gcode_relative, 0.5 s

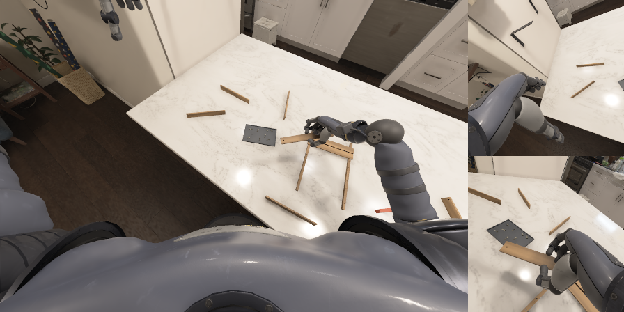R 443 -284 106, 2 38 -92, 99 10 7, 12, tips 18 28 107, 17 64 108, 7 45 63, -10 43 56, -22 42 51. L 477 187 463, 0 0 -100, -100 0 0, 96, tips 15 12 123, 21 -106 124, 4 -106 125, -13 -107 122, -28 -104 102. Base. Camera 114 -2 595, 47 -1 -89, -2 -100 0

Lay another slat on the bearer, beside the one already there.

T1 G91 G1 X-17.8 Y-93.8 Z14.1 A-0.3 B-0.6 C-21.9 S0.0
